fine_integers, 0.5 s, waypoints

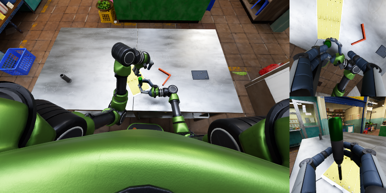R 451 52 902, 49 87 3, 87 -49 1, 23, tips 0 -20 144, 12 20 146, -12 20 146. L 463 31 1048, 18 -6 -98, 50 -85 15, 50, tips 0 34 145, 12 -33 147, -12 -33 147. Base. Camera 89 3 1577, 36 2 -93, 6 -100 0
45057,5191,90197,-15459,-9173,-16059,2323,0,-2022,14396,1152,2019,14573,-1151,2001,14560,46345,3082,104811,29146,8010,2382,4978,0,3398,14525,1152,-3306,14655,-1152,-3273,14675,0,0,0

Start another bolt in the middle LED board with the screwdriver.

44929,5150,89843,-15454,-9173,-16062,842,0,-221,13691,1152,526,14073,-1152,470,14033,46333,3066,104816,29145,8010,2383,4993,0,3390,14528,1151,-3248,14643,-1151,-3311,14667,1,-1,-1
